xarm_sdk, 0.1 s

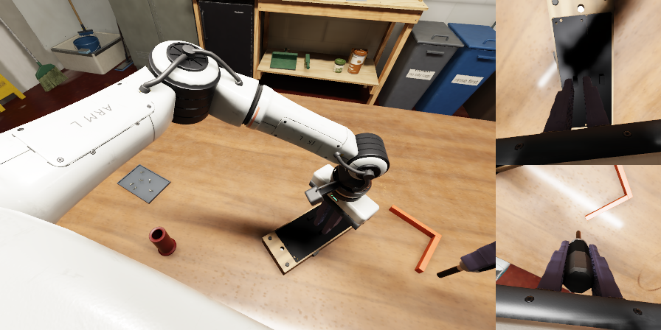R 409 -305 195, 0 0 -100, 51 -86 0, 30. L 438 -54 72, 0 0 -100, 55 83 0, 16. Base. Head 23 50. Camera 141 29 597, 59 25 -77, 39 -92 0
right.set_servo_cartesian([409.5, -305.4, 194.7, 180.0, 0.0, 30.5])
right.set_gripper_position(200)
left.set_servo_cartesian([437.6, -53.8, 72.2, 180.0, 0.0, 146.5])
left.set_gripper_position(106)
base.move(0.0, 0.0, 0.0)
head.move(22.7, 50.1)

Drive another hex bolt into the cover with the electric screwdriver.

right.set_servo_cartesian([409.5, -305.2, 195.5, 179.9, -0.1, 30.5])
right.set_gripper_position(133)
left.set_servo_cartesian([434.9, -13.9, 86.2, 180.3, -0.3, 163.5])
left.set_gripper_position(56)
